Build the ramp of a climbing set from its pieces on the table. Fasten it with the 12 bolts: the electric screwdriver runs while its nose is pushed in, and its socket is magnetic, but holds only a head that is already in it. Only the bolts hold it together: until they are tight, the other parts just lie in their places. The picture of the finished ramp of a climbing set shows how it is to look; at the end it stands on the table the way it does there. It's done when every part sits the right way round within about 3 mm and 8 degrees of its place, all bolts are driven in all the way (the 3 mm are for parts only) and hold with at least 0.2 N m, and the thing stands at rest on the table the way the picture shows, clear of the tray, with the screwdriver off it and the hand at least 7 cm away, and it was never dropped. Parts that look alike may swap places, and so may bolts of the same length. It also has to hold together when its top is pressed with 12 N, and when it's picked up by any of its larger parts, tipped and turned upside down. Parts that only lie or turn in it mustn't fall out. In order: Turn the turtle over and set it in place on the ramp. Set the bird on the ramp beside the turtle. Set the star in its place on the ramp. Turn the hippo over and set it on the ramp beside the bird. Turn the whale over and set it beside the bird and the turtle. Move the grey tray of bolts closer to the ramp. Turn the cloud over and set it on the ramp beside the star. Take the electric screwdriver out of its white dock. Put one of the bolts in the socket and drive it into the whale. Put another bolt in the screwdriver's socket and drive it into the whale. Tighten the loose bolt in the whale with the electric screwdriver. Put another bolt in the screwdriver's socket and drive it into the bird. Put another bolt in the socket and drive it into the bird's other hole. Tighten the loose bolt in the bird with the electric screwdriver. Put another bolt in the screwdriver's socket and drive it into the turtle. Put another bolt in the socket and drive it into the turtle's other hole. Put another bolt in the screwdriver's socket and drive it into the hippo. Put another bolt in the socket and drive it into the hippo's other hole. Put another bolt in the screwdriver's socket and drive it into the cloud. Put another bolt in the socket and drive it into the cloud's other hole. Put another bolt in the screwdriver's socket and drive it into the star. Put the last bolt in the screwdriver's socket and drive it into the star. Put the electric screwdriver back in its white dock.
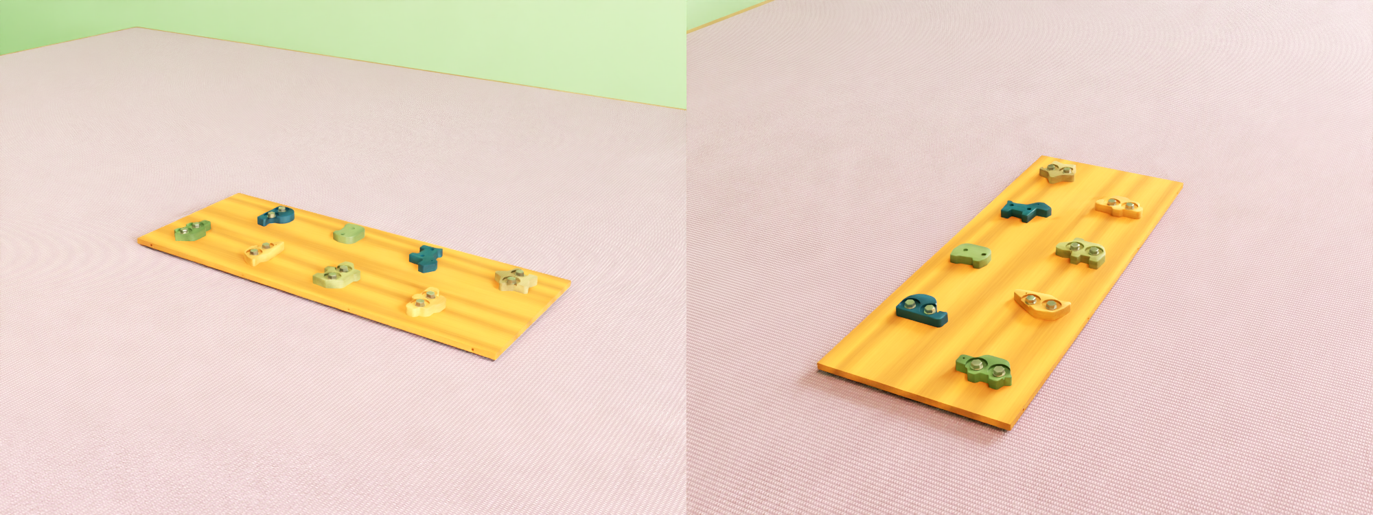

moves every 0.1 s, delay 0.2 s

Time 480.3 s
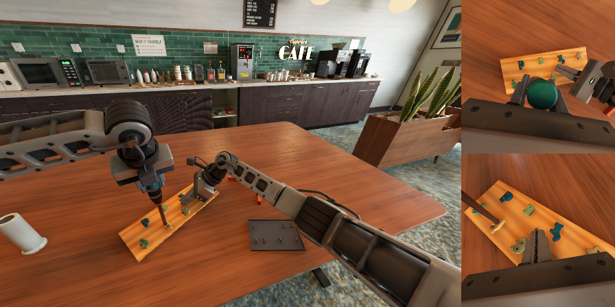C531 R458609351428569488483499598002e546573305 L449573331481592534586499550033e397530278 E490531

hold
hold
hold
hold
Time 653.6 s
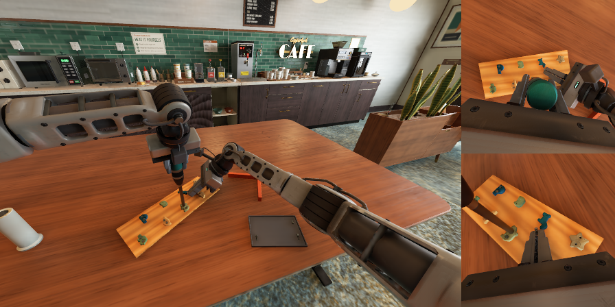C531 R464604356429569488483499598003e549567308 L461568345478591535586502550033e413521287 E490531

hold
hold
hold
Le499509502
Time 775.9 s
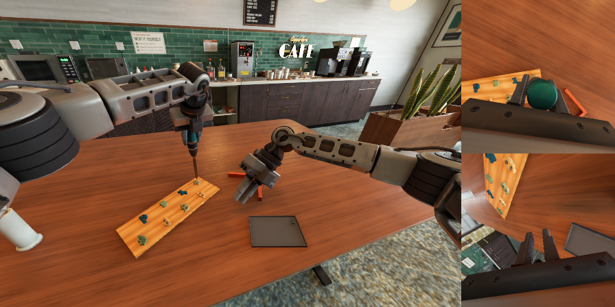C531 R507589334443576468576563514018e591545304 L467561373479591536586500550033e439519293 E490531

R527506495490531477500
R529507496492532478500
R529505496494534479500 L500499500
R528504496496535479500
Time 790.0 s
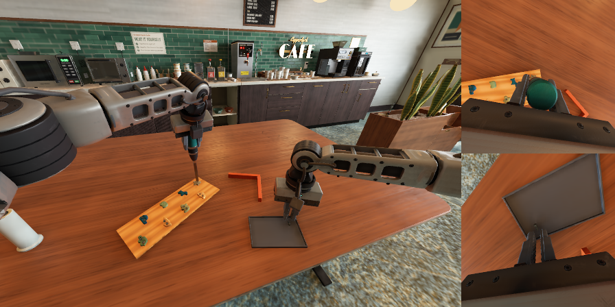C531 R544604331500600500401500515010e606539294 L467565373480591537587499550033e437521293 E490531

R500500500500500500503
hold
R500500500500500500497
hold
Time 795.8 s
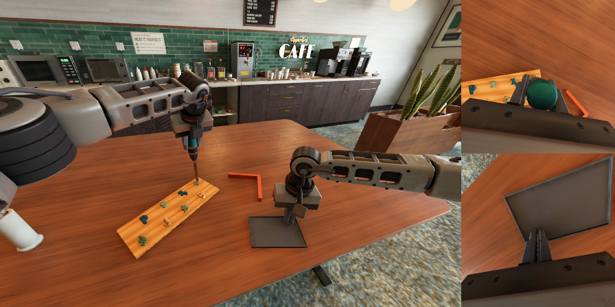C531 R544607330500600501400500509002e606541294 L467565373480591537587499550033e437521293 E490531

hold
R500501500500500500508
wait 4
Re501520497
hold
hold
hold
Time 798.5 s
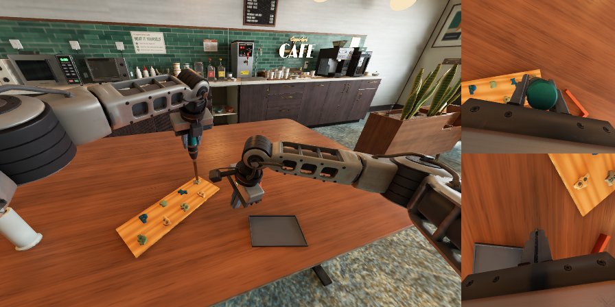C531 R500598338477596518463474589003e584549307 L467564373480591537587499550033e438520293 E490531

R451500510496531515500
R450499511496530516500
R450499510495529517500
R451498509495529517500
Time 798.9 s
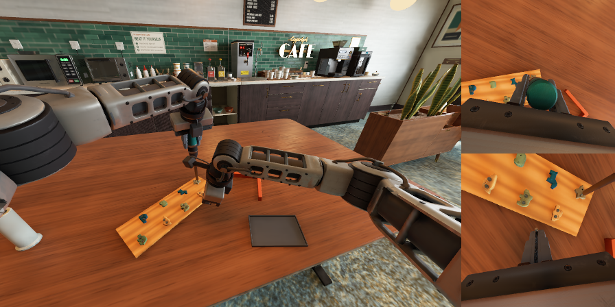C531 R478598343467591526513477596003e568554311 L467564373480591537587499550033e437520293 E490531

R456498508494527516500
R462500507494524516500
R474506505496516511500
R487513503499507505500
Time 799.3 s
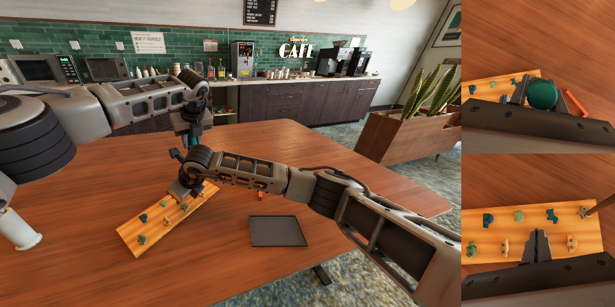C531 R457597346458584534555494583003e552560311 L467564373480591537587499550033e438520293 E490531

R496515501
R499512500
R501509500
R502508499
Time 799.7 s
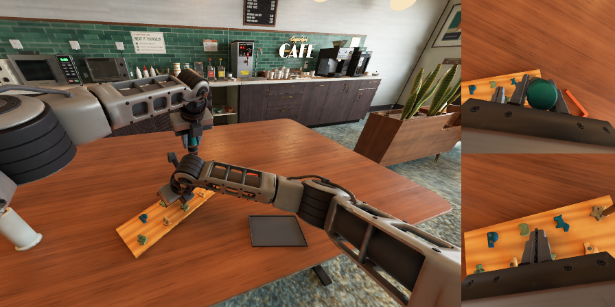C531 R452602347455581537564500577003e546564309 L467564373480591537587499550033e437520293 E490531

R502507499
R502511498 L500499500
R503512498
hold
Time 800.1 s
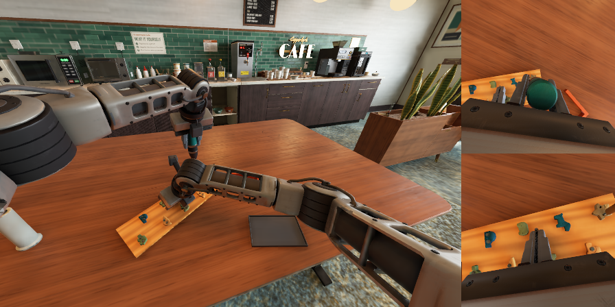C531 R452604347454580538564500577003e546566309 L467564373480591537587499550033e437520293 E490531

hold
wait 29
L500501500
L500503500
L500504501
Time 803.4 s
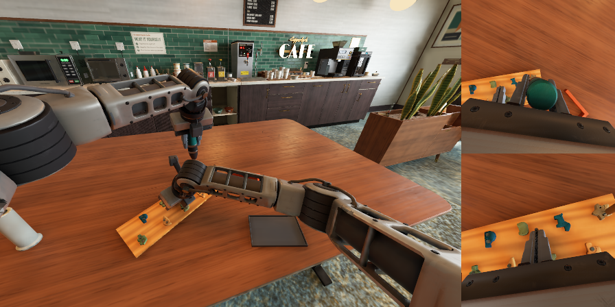C531 R452604348454580538564500577003e547566309 L467564373480591537587499550033e437520293 E490531

hold
L500501501
hold
hold
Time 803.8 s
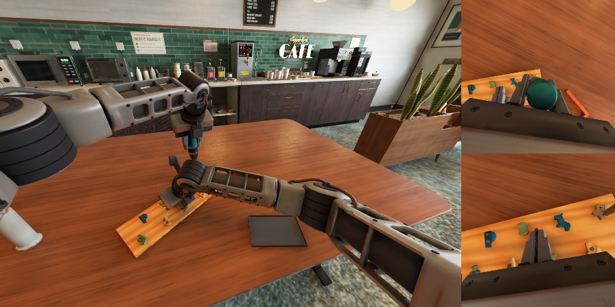C531 R452604347454580538564500577003e547566309 L467565373480591537587499550033e437521293 E490531

hold
hold
hold
hold
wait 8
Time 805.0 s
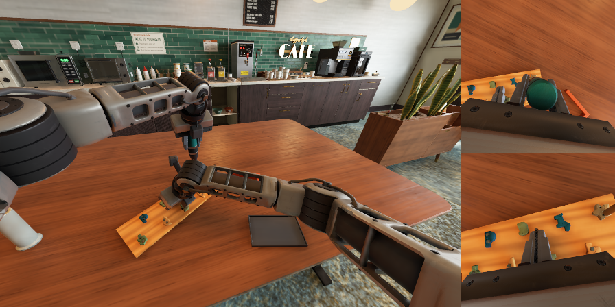C531 R452604347454580538564500577003e547566309 L467565373480591537587499550033e437521293 E490531

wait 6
L500500500
L500500500500500501500
hold
L501500501
L500502501
L500504500
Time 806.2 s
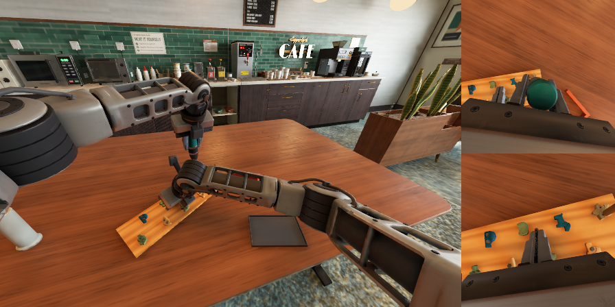C531 R452604347454580538564500577003e547566309 L467565373479590537587499550033e437521293 E490531

L500505500
L499506500
L499507501
L499507501
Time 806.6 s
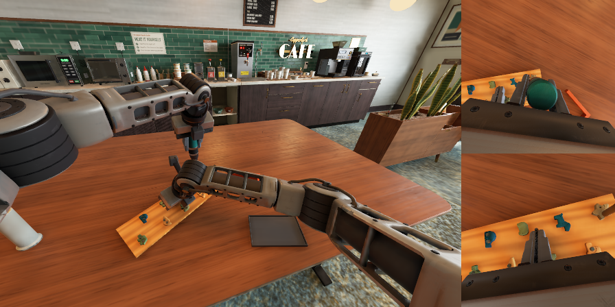C531 R452604348454580538564500577003e547566309 L467566373479590537587499550033e437521294 E490531

L500507501
L500507501
hold
L500507501
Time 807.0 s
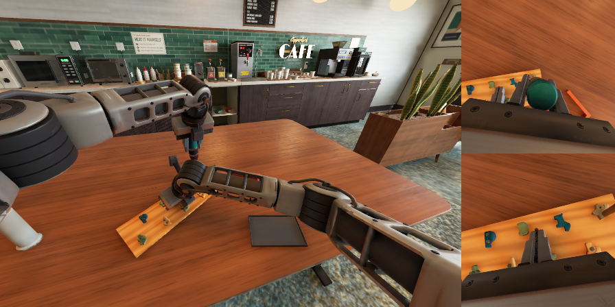C531 R452604348454580539564500577003e547566309 L467567373479590537587499550033e437521294 E490531

hold
L499508501
hold
L499508501
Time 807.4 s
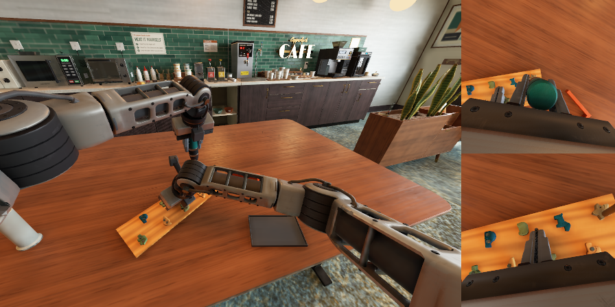C531 R452604348454580539564500577003e547566309 L467567373479590537587499550033e437522294 E490531

L500508501
hold
L500508501
L499509501
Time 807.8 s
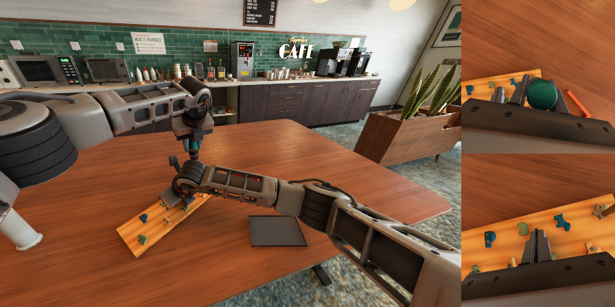C531 R452604348454580539564500577003e547566309 L467567373479590538587499550033e437522294 E490531

hold
hold
L500509501
hold
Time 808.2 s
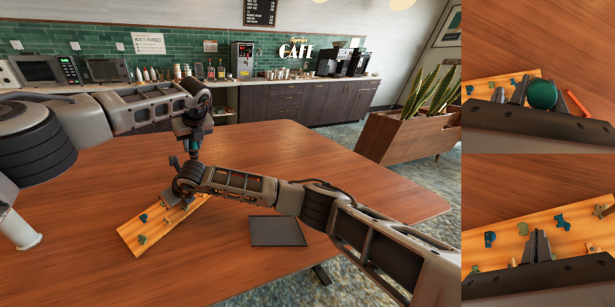C531 R452604348454580539564500577003e547566309 L467567373479590538587499550033e437522294 E490531

hold
hold
hold
hold
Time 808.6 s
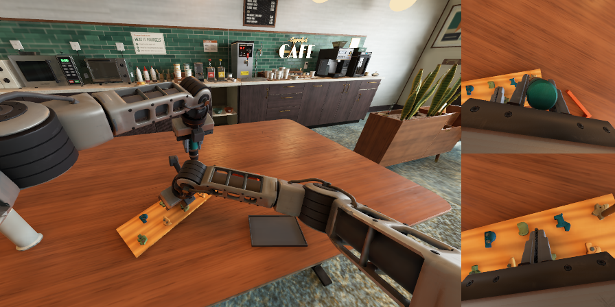C531 R452604348454580539564500577003e547566309 L467567373479590538587499550033e437522294 E490531

hold
hold
hold
hold
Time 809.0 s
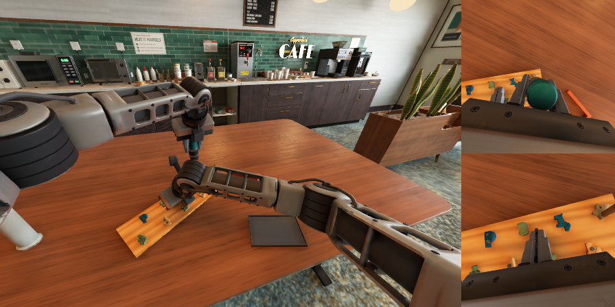C531 R452604348454580539564500577003e547566309 L467567373479590538587499550033e437522294 E490531

hold
hold
hold
hold
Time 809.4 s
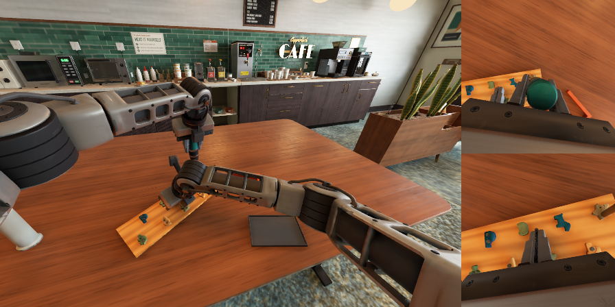C531 R452604348454580539564500577003e547566309 L467568373479590538587499550033e437522294 E490531

hold
hold
hold
hold
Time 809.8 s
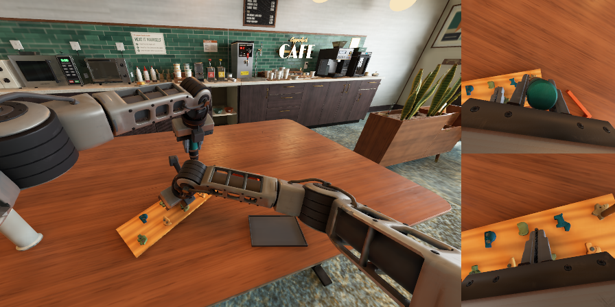C531 R452604348454580539564500577003e547566309 L467568373479590538587499550033e437522294 E490531

hold
hold
hold
hold
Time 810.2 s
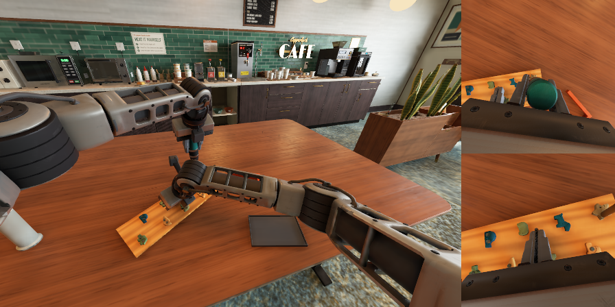C531 R452604348454580539564500577003e547566309 L467568373479590537587499550033e437522294 E490531

hold
hold
hold
hold
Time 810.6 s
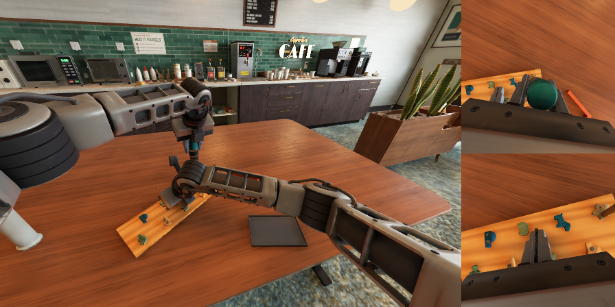C531 R452604348454580539564500577003e547566309 L467568373479590538586499550033e437522294 E490531

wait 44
L499503501
L499500501
L500497500
L500494500
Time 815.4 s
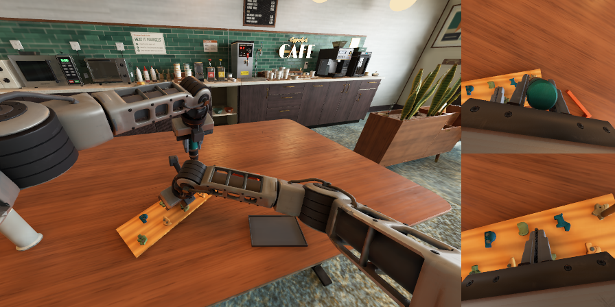C531 R452604348454580538564500577003e547566309 L467567373479590537587499550033e437522294 E490531

L500490500
R503510498 L500486501
R502505498 L501481501
R502498498 L501472500
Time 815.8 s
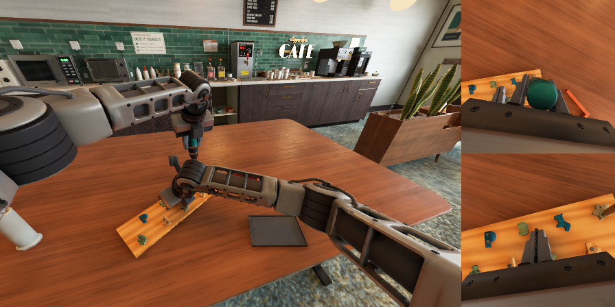C531 R452604348454580538564500577003e547566309 L467564373479590537587499550033e438520294 E490531

R502490498498498499500 L500463500
R500482498499494503500 L499458499
R502478489498486507500 L499460492
R505477477497478511500 L500468483
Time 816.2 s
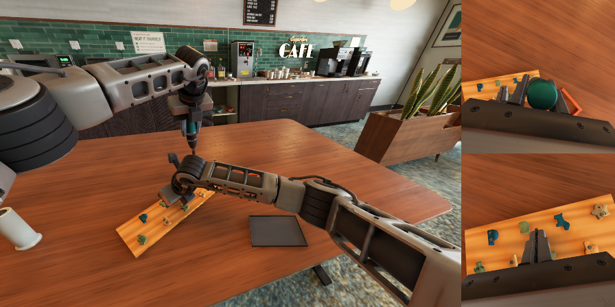C531 R452600346454581535562501578003e547564309 L467550373479591537587500550033e441515292 E490531

R509482464497473515500 L498480474
R513490455497472518500 L498492468499500500500
R518493455498472519500 L497499466
R523492461499473520500 L497500466
